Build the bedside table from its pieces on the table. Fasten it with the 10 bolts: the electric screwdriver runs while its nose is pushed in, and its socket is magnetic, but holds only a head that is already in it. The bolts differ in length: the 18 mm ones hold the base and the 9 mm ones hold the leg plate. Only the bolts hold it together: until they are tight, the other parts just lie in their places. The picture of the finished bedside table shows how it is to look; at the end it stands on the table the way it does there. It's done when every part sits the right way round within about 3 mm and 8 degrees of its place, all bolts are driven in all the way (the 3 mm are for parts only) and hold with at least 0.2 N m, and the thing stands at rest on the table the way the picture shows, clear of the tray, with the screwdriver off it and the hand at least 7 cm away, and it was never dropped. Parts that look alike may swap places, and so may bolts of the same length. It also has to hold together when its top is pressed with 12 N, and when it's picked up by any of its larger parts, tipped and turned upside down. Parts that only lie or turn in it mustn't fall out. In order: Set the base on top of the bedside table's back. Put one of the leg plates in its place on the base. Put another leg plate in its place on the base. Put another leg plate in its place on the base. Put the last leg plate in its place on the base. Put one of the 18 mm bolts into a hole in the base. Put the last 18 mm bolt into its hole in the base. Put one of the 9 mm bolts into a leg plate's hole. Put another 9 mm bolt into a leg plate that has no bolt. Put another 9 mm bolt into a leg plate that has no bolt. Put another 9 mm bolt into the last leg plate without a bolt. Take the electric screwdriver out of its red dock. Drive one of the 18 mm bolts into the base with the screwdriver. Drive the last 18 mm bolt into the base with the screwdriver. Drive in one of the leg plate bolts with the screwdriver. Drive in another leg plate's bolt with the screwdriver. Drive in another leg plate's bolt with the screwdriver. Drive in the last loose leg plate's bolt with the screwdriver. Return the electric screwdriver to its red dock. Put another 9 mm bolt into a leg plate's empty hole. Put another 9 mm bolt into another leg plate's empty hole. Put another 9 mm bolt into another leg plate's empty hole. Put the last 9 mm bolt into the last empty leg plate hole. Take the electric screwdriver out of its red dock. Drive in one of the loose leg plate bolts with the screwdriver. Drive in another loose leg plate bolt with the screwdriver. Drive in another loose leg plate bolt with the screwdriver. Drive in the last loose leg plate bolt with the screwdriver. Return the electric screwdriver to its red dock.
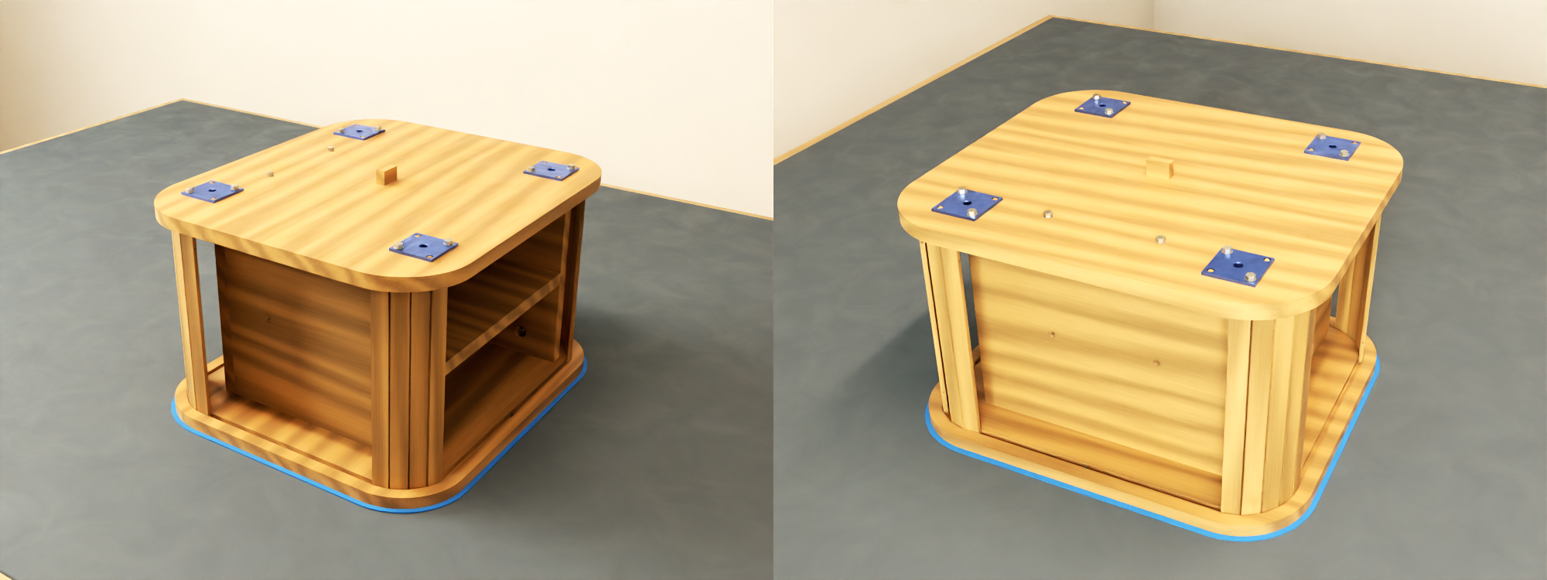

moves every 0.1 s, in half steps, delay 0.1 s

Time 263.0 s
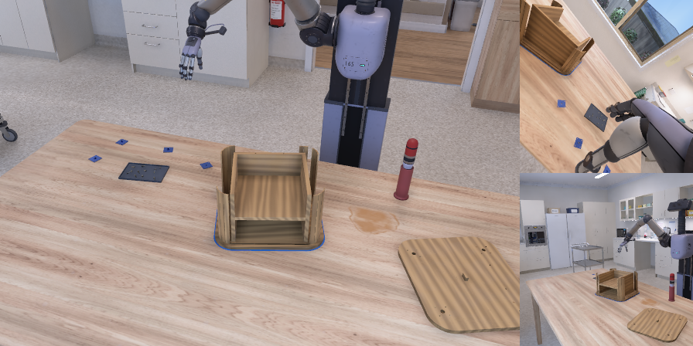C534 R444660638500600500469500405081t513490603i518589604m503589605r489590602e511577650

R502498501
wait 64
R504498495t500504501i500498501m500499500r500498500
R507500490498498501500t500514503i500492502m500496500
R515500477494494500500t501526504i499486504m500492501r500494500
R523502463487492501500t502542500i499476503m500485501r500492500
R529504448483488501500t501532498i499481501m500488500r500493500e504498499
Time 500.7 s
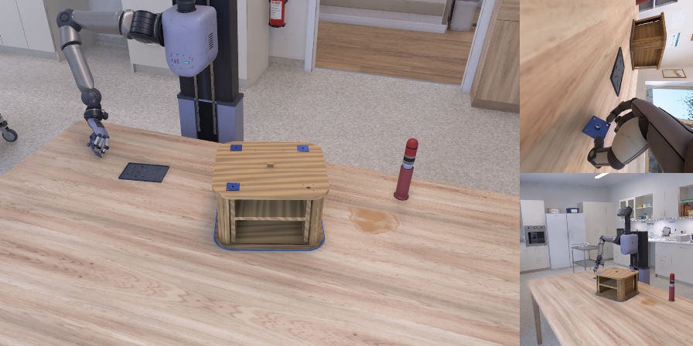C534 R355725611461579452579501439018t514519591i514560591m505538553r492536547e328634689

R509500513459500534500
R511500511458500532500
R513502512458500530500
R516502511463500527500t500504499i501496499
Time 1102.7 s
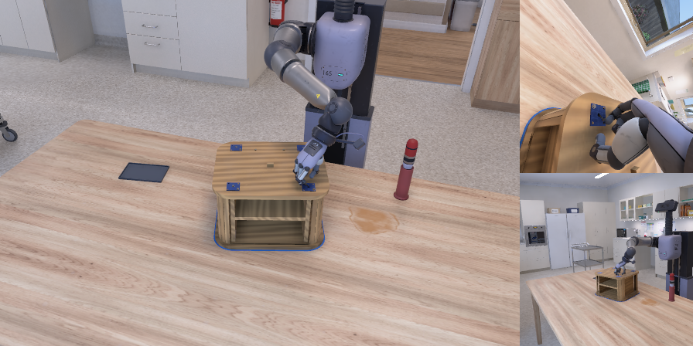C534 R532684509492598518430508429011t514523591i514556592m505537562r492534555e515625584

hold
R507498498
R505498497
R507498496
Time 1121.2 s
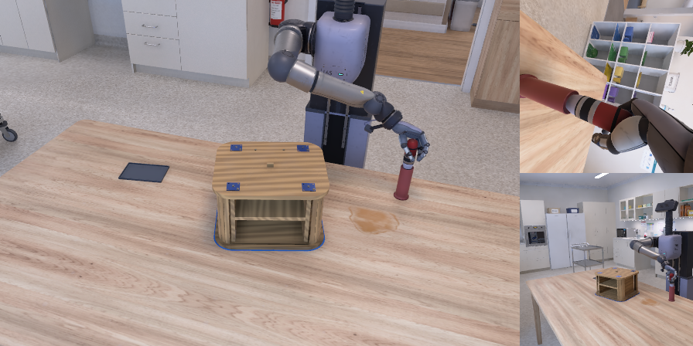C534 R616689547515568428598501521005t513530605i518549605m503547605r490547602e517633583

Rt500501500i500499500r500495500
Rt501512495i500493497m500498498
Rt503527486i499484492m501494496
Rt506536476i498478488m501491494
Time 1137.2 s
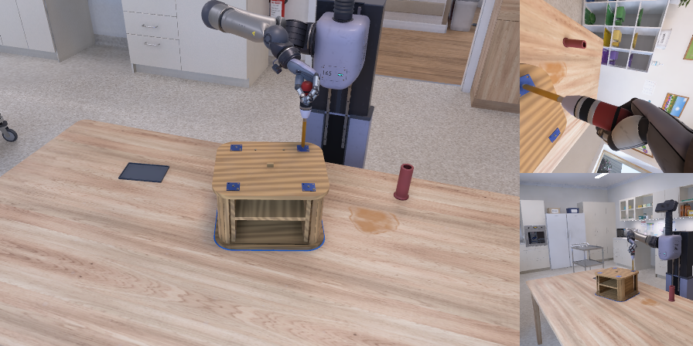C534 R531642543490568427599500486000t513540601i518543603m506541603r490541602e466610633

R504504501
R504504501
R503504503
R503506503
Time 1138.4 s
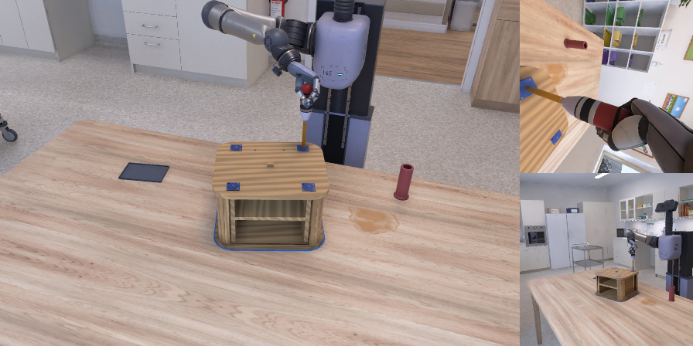C534 R531645543490568428599500486000t513540601i518543603m506541603r490541602e465610633

R501510498500500500500
hold
hold
hold
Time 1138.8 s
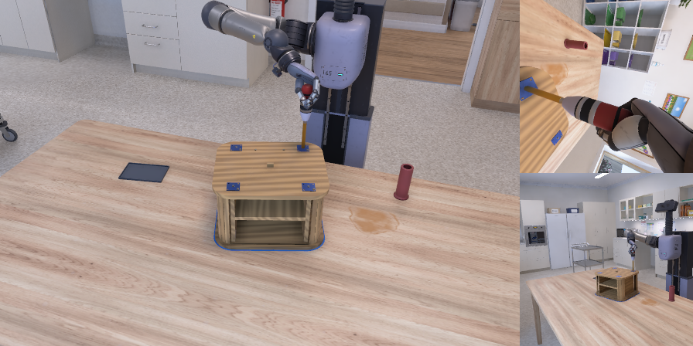C534 R531645543490568428599499486000t513540601i518543603m506541603r490541602e465611633

R501506498
R501502498
R501496498
R501490498
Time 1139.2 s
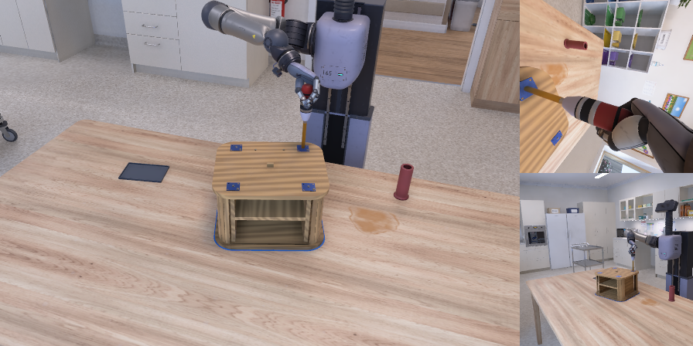C534 R531644543490568428599499486000t513540601i518543603m506541603r490541602e465610633

R501486498
R501482498
R499478502
R496476507
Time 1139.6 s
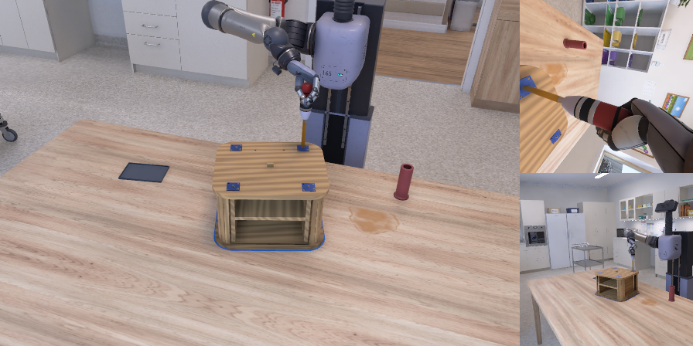C534 R531642543490568428599500486000t513540601i518543603m506541603r490541602e466610634

R492482512
R487488515
R487494515
R490496514
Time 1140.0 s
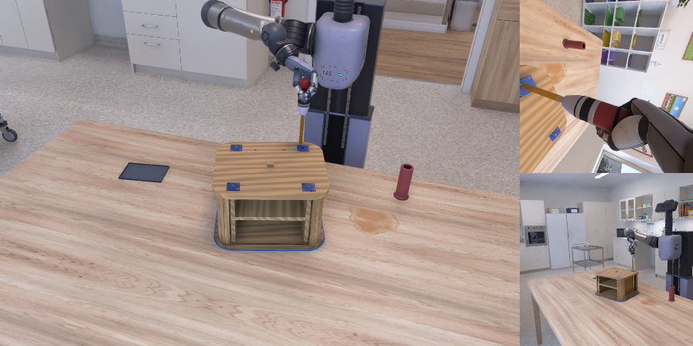C534 R529640545490568427599500486000t513540601i518543603m506541603r490541602e465610636

R493496510
hold
hold
hold
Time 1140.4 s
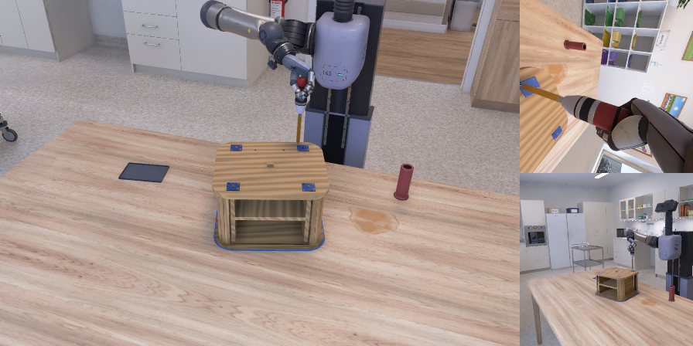C534 R528640546490568427599500486000t513540601i518543603m506541603r490541602e464611638

hold
hold
hold
hold
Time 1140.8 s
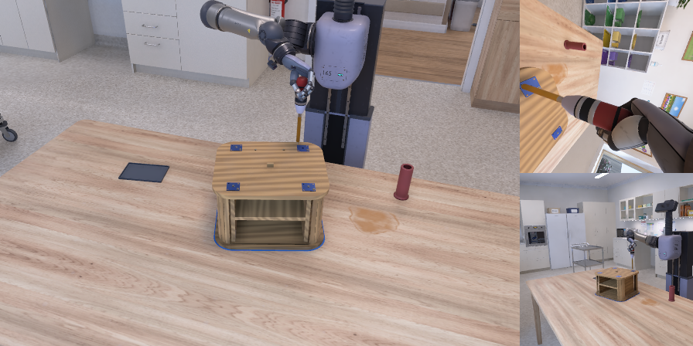C534 R528640546490568427599500486000t513540601i518543603m506541603r490541602e464611638

hold
hold
hold
hold
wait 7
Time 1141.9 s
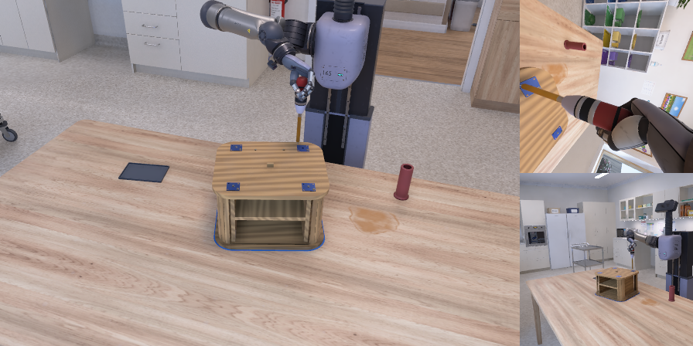C534 R528640546490568427599500486000t513540601i518543603m506541603r490541602e464611638

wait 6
R504500501
R504500501499500498500e496510499
R504502501
hold
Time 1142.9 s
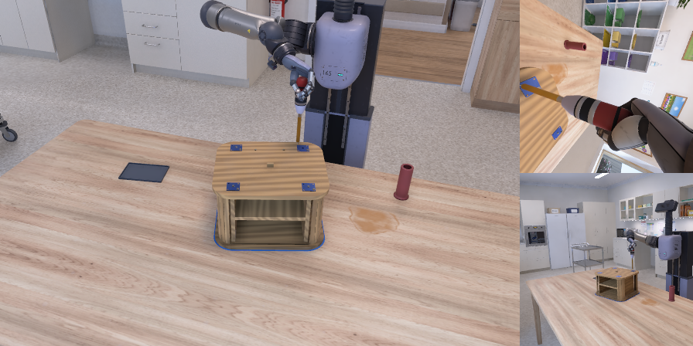C534 R528640546490568427599499486000t513540601i518543603m506541603r490541602e464612638

R502502501498500499500
R504502501
hold
R503504503
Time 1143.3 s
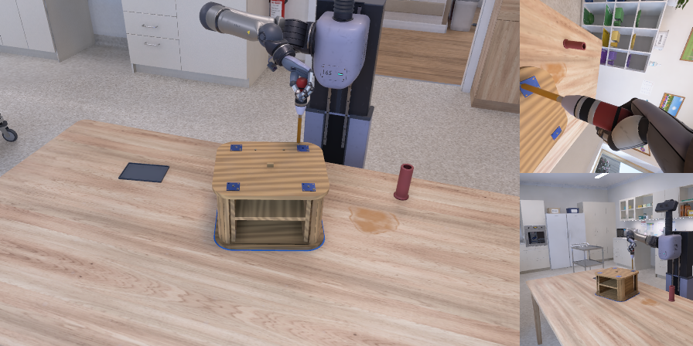C534 R528641546491567426599498486000t513540601i518543603m506541603r490541602e463613638

hold
R501504502
hold
hold
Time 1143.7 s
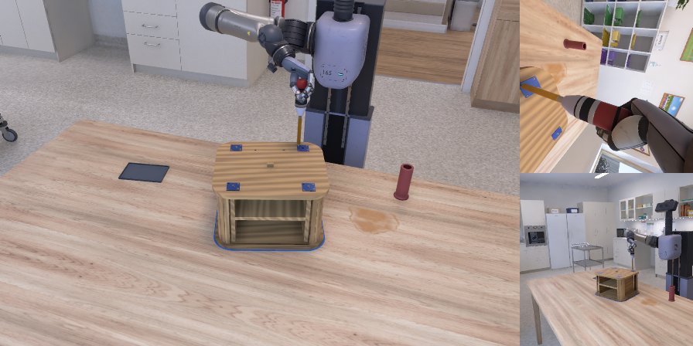C534 R528642546491567426599498486000t513540601i518543603m506541603r490541602e463613638

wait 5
R504498501
R504502501
R504506501
R504510501
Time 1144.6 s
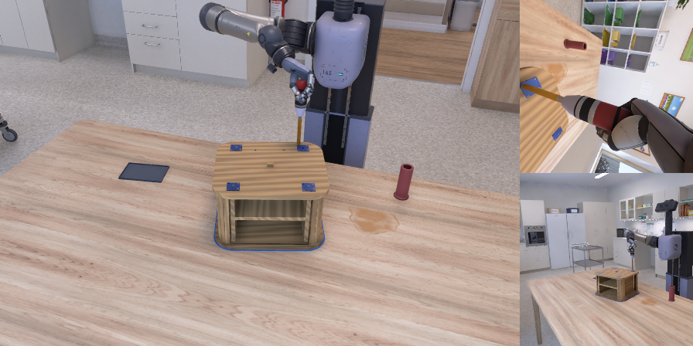C534 R528642546491567426599498486000t513540601i518543603m506541603r490541602e463613638

R502512501
R502512501
hold
R502506499
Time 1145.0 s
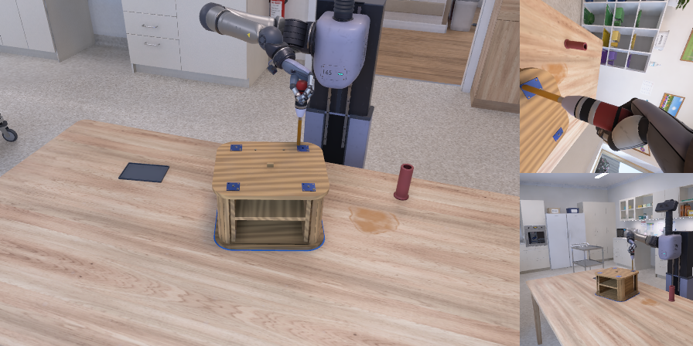C534 R528643546491567426599498486000t513540601i518543603m506541603r490541602e463613638

hold
R502506499
hold
hold
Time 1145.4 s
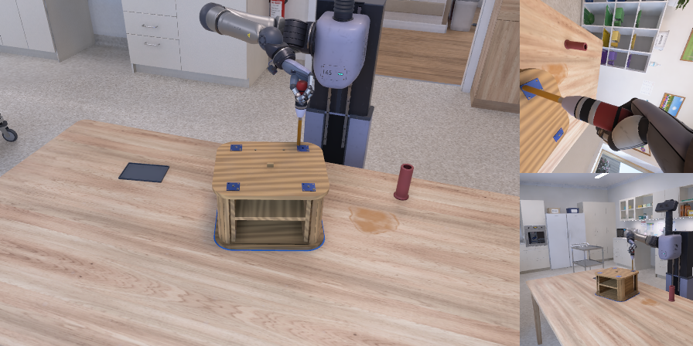C534 R528643546491567427599498486000t513540601i518543603m506541603r490541602e463613638

hold
hold
R501508498
hold
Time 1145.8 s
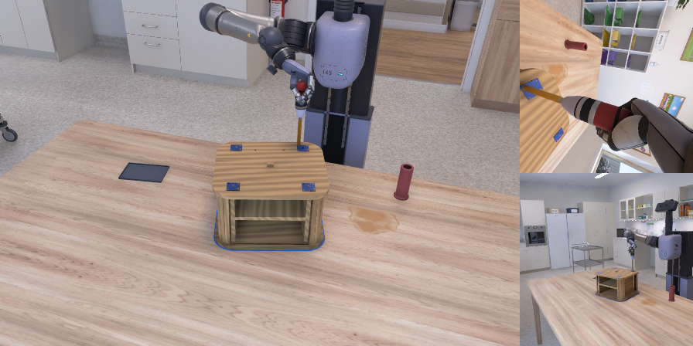C534 R528643546491567427599498486000t513540601i518543603m506541603r490541602e463613638

hold
hold
hold
hold
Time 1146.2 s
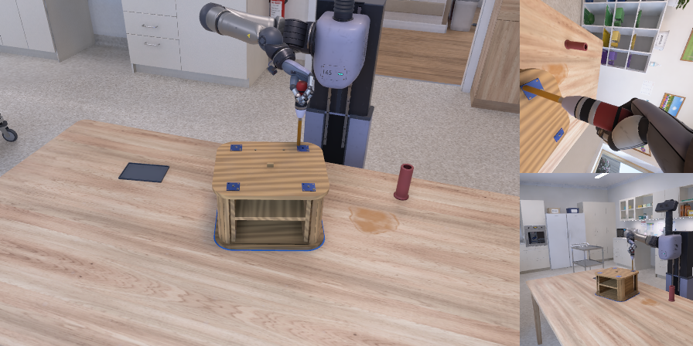C534 R528644546491567427599498486000t513540601i518543603m506541603r490541602e463613638

hold
hold
hold
R502506501
